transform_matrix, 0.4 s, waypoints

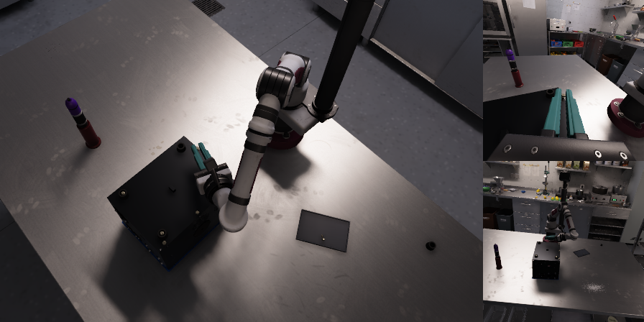R 337 -3 236, -32 -89 -33, -94 34 0, 8. Camera 618 413 1078, -35 -33 -88, -73 68 4
matrix: -0.113 -0.941 -0.319 0.337 -0.306 0.338 -0.890 -0.003 0.945 -0.003 -0.326 0.236; gripper: 0.008

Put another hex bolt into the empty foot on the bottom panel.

matrix: -0.113 -0.942 -0.317 0.340 -0.307 0.337 -0.890 -0.015 0.945 -0.003 -0.327 0.234; gripper: 0.000
